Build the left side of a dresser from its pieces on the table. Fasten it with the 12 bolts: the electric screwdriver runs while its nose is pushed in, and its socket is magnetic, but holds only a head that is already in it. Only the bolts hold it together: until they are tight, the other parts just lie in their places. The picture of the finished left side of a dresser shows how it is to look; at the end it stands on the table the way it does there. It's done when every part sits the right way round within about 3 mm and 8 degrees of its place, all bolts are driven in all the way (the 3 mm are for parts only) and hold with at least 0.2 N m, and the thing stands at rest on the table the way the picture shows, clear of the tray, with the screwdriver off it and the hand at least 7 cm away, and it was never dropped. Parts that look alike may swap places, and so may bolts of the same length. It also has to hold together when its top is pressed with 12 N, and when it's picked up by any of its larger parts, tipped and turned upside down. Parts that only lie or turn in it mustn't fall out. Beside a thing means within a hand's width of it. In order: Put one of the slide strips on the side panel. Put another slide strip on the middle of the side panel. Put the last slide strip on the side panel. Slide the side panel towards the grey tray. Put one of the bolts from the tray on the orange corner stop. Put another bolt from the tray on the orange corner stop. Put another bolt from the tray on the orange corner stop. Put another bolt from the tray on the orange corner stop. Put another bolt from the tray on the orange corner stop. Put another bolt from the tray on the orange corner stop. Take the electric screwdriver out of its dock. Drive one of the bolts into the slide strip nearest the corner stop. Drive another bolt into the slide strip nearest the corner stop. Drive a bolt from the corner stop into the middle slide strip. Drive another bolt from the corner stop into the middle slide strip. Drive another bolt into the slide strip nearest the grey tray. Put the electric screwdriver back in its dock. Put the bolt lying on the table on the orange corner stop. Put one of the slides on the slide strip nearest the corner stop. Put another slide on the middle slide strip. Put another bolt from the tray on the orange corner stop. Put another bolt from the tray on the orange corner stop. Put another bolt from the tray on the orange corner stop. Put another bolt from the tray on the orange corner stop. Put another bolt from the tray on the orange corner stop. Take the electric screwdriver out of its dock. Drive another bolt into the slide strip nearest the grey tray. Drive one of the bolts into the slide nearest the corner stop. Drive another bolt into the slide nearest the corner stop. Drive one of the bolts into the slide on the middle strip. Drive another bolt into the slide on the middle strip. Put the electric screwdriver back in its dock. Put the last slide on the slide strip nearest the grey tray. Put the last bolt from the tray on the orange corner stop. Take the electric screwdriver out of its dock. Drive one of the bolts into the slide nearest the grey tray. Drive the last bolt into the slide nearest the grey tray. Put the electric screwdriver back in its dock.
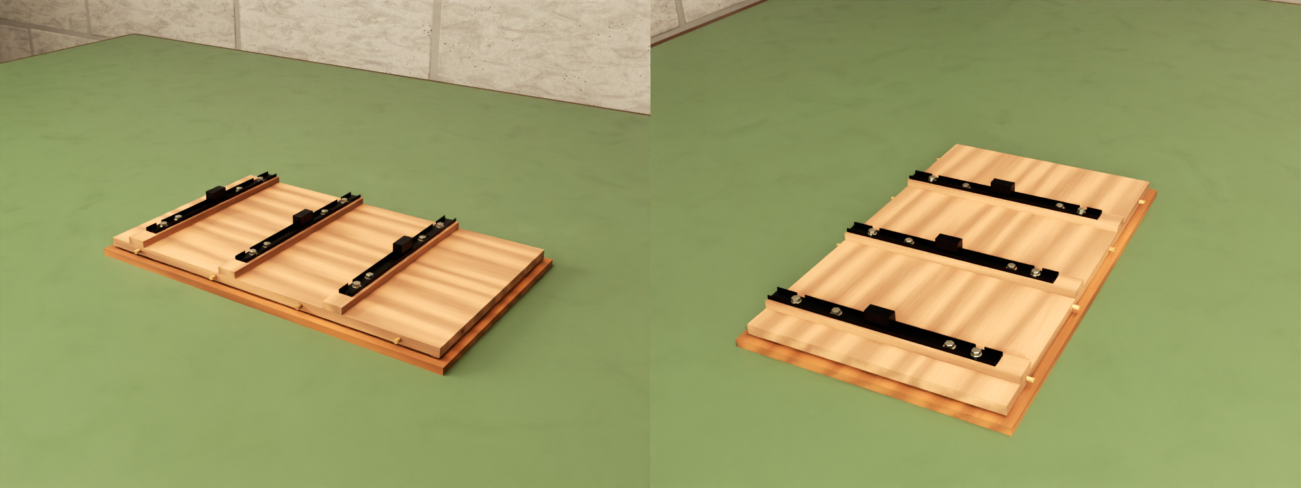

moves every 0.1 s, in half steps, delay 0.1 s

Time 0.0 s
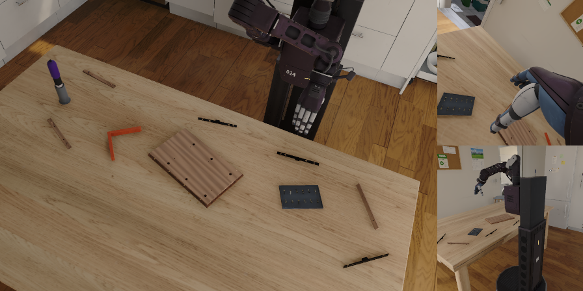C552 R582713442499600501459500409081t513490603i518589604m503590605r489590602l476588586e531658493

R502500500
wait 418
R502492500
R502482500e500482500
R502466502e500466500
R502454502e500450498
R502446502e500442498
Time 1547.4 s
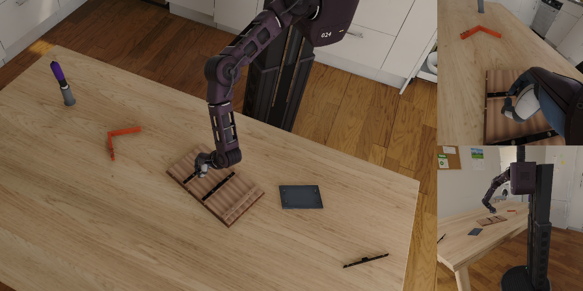C552 R498786440466590474472516595002t515529591i515550592m505537562r492534555l482533550e516691467

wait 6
R506498500500502500500
R524498500496510494500
R546500497495520488500
R571502495491532481500
R591504493490540479500
R603504492490544475500
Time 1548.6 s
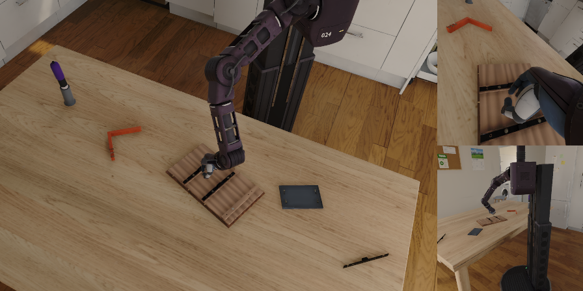C552 R506786439469592475485521597002t515529591i515550592m505537562r492534555l482533550e517691466

R609502492492544473500
R609502494494544473500
R611502494494546475500
R613504494496546476500
R613504494498546476500
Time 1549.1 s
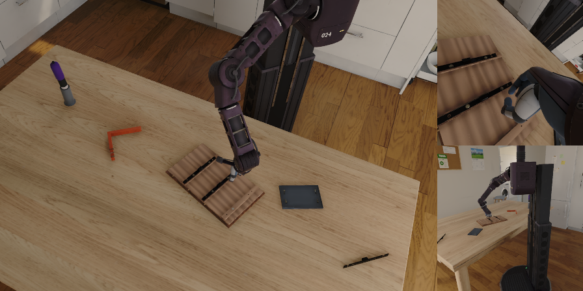C552 R532788437479595478526527593002t515529591i515550592m505537562r492534555l482533550e519693464

R611502492500544476500
R611502492502546478500
R611500490504546478500
R611500490506546478500
R611500490506546478500
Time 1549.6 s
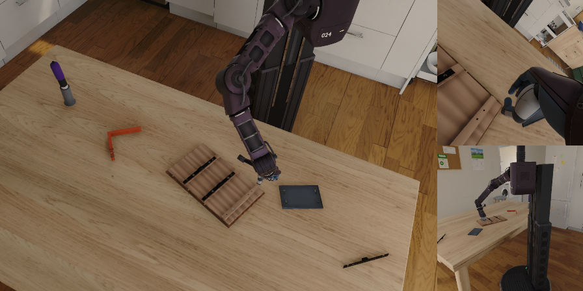C552 R559788435490598485563518576002t515529591i515550592m505537562r492534555l482533550e525697462

R611502490507546481500e535522489
R611504490509546481500
R609506490511546481500
R607506492511546481500
R603504494511546483500
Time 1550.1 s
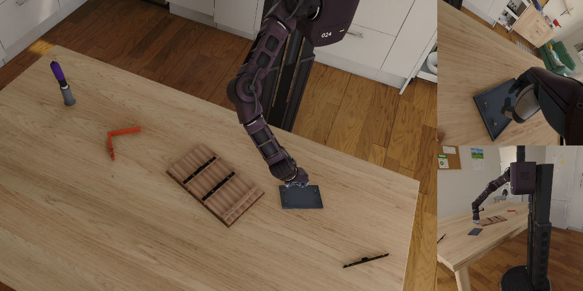C552 R586789433502600494589501546002t515529591i515550592m505537562r492534555l482533550e534703459

R593504493511542485500
R579508494511536487500
R552526498507524492500
R526540500504512496500
R510542503500504498500
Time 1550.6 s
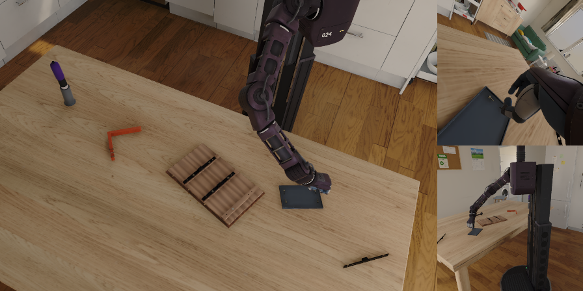C552 R607792431513599501598487515002t515529591i515550592m505537562r492534555l482533550e543710459

R504534502
R502520502
hold
R500500502
hold
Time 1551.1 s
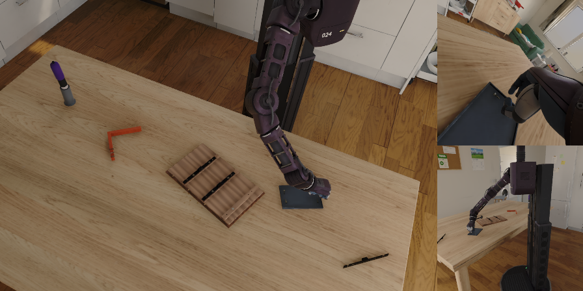C552 R608799431514599501598486514002t515529591i515550592m505537562r492534555l482533550e548716461

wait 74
R499506510500502498500
R499512518500502496500
R498518520500502496500
R501516516500502496500
R501516512
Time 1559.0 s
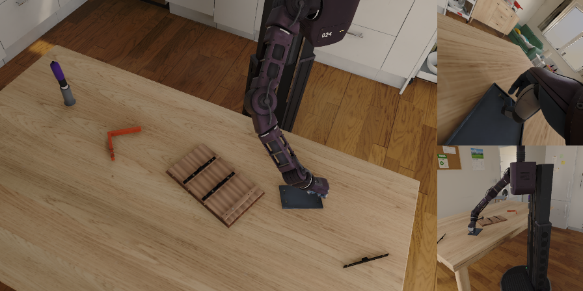C552 R608801433516599501598484513002t515529591i515550592m505537562r492534555l482533550e547717463

R502512506
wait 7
Rt500502499i500498499m500500499r500500499
Rm500500498r500500498l501500499
Rl501500498
Rr500501498
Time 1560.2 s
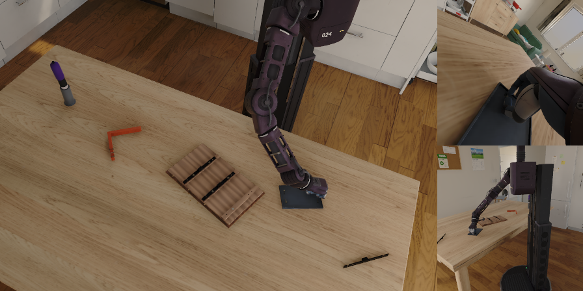C552 R608804434517599501598483512000t515530590i515549591m505537560r492534554l482533549e548719464

Ri500499500m500500499l500500499
R500500502
R498500502500500504500
R494500502499500510500t500501500i500499500
R494500502497500512500
R494502502497500514500
R494502502497500514500t500500501i500501501m500500503r500499503l500500501
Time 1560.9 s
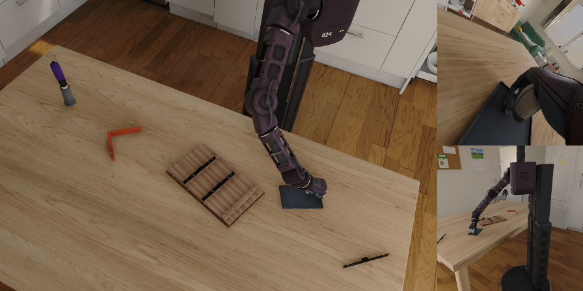C552 R607804434512599501599488512000t515531590i515547591m505537559r492534553l482533548e547718463

R494500502499500514500
R494500504499500512500m500500502r500500502
R494502504499500512500m500500501r500500501l500500501
R496502504l500500501
Ri500499500
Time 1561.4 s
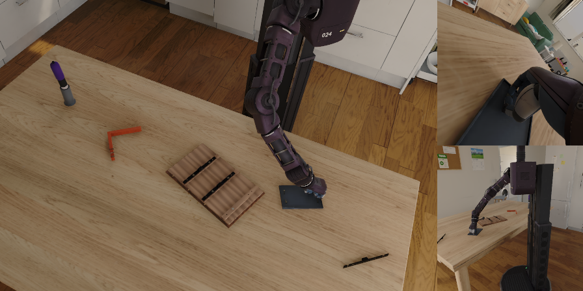C552 R605804435502600499599499512000t515531591i515549592m505536562r492534555l482533549e548714460

R502502502500500502500i500499500
hold
hold
hold
hold
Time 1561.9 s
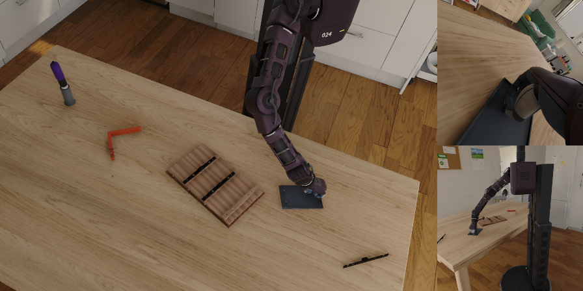C552 R605804435500600499599501512000t515531591i516547592m505536562r492534556l482533550e548714460

Rt500501499i500499499
Rt500504498i500497498m500500499r500500499
Rt501506497i501494497m500500497r500500497l500500498
Rt501506497l501500498
Rt501505498m500500497
R500500502i501495498m500500497r500500498l501501498
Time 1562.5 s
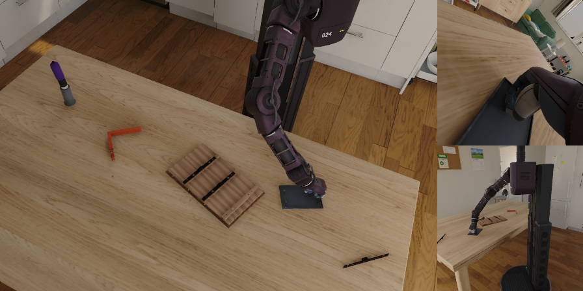C552 R605805435500600499599501512000t515534589i516545590m505536560r492534553l482533548e548714460

R500502502r500500498
Rm500500497r500500498l500500498
Rr500500498l500500498
Rm500500497r500500498
Rr500500498l500500498
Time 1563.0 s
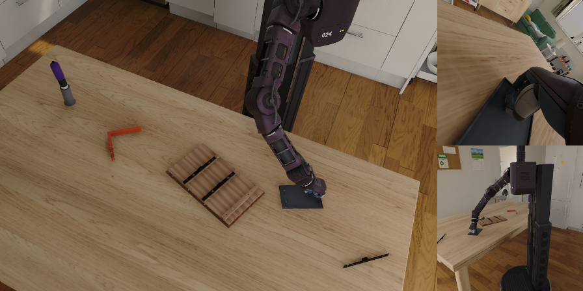C552 R605805435500600499599500512000t515534589i516545591m505536555r492534550l482534545e548714460

Rm500501498r500501498
Rl500501498
Rl500501499
R500500502r500501499
hold
Ri501495497
Rr499501499
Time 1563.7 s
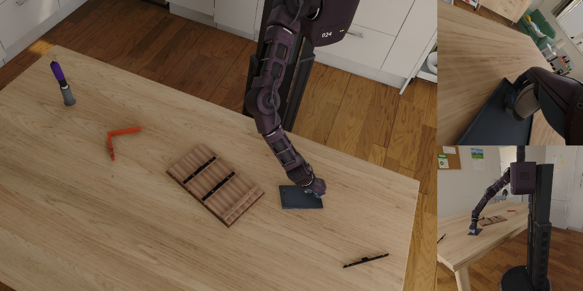C552 R605804435500600499599500512000t515534589i516545591m505537553r492535548l482535543e548714460

hold
hold
hold
R502500502
R502496502
R502492502t500504499i500496498
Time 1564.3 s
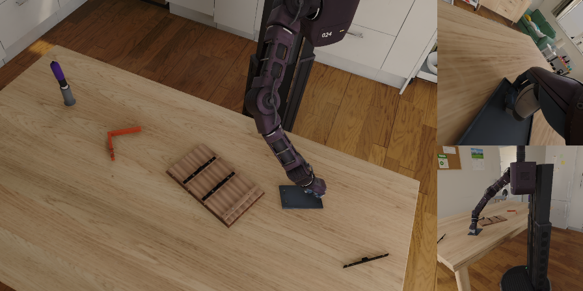C552 R605805435500600499599501512000t515534589i516545591m505537553r491536547l482535543e548714460

R502488500t500503499
R502488500
R502490500
hold
hold
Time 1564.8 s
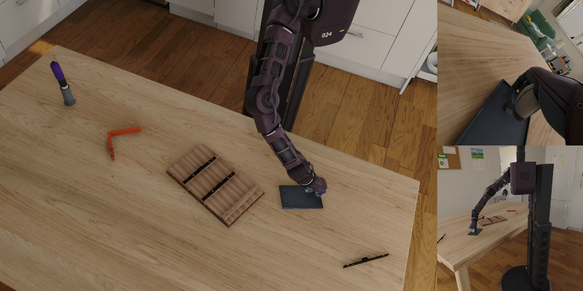C552 R605803435499600499599501512000t515534590i516545591m505537553r491536547l482535543e547712459

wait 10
R500488502
R500476502
R498460502
R498450502t500502499
R498446502i501496497
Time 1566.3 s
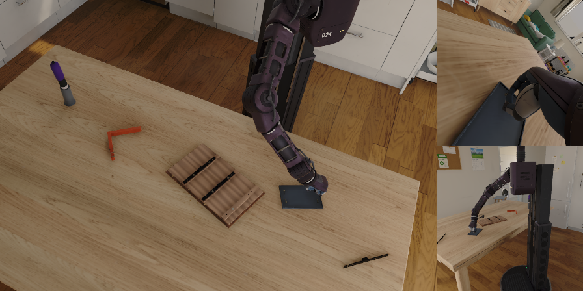C552 R605799435500600499599501512000t515534590i516545591m505537553r491536547l482535543e545709458

R500448502
R502458502
R504466502
R502480502e497480492
R502490502
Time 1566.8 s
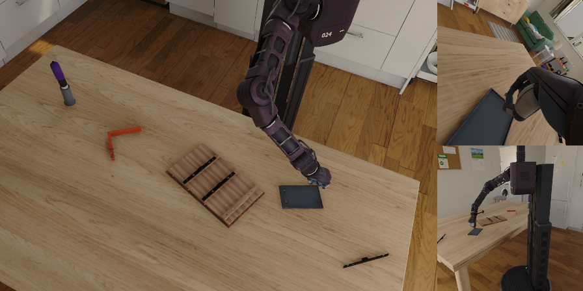C552 R604787435500600499599501512000t515534590i516545591m505537553r491536547l482535543e540700455

hold
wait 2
Rr500500501
hold
B498497498
B493491493
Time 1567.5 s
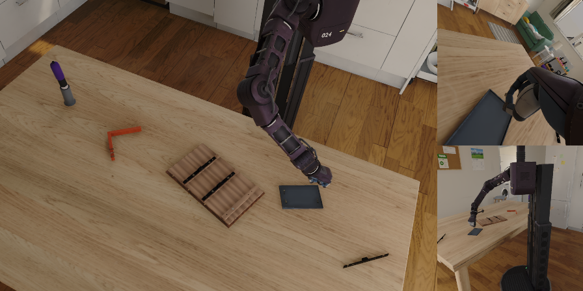C552 R604786435500600499599501512000t515534590i516545591m505537553r491536548l482535543e540698454

B487483487
B481475482
B475468477
B469462472
B465457467
